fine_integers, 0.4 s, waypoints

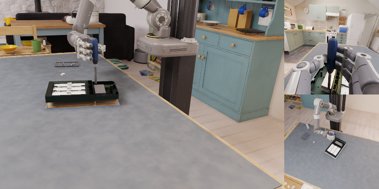R 499 216 209, -8 100 -4, 100 8 2, 21, tips 0 -23 175, 30 22 177, 0 21 177, -30 20 178. Base. Camera 809 1403 490, -40 -84 -37, -91 41 5
49919,21613,20884,-11722,-12919,-11457,2079,0,-2329,17496,3034,2155,17731,0,2079,17735,-3035,2004,17771,0,0,0

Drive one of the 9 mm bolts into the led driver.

49789,21480,19908,-11721,-12915,-11461,605,0,-534,16770,3034,1276,17451,0,1091,17362,-3034,988,17456,0,0,-4
